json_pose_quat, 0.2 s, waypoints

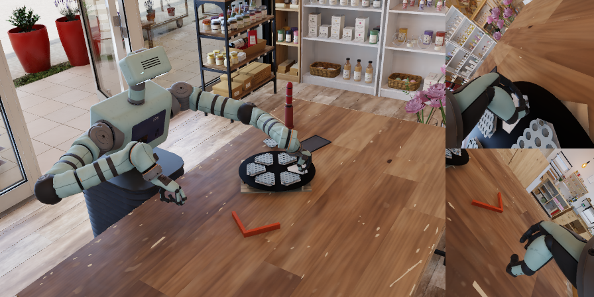R 504 -260 147, 0 0 -100, 98 18 0, 18, tips 14 18 91, 14 60 92, 5 36 62. L 688 292 39, 0 -1 -100, -11 -99 1, 0, tips 16 -32 90, 16 -46 92, 6 -38 53. Base. Camera 1402 -1101 1007, -55 68 -48, 80 59 -7
{"right": {"position": [0.504, -0.260, 0.147], "rotation": [0.000, 0.642, 0.767, 0.001], "gripper": 0.018, "thumb": [0.014, 0.018, 0.091], "index": [0.014, 0.060, 0.092], "middle": [0.005, 0.036, 0.062]}, "left": {"position": [0.688, 0.292, 0.039], "rotation": [0.007, 0.999, -0.054, 0.000], "gripper": 0.000, "thumb": [0.016, -0.032, 0.090], "index": [0.016, -0.046, 0.092], "middle": [0.006, -0.038, 0.053]}, "base": [0.000, 0.000, 0.000]}

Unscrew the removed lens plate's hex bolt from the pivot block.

{"right": {"thumb": [0.013, 0.018, 0.091], "middle": [0.005, 0.036, 0.063]}, "left": {"position": [0.688, 0.291, 0.039], "rotation": [0.008, 0.998, -0.055, -0.002], "thumb": [0.015, -0.031, 0.090], "index": [0.016, -0.048, 0.092]}}
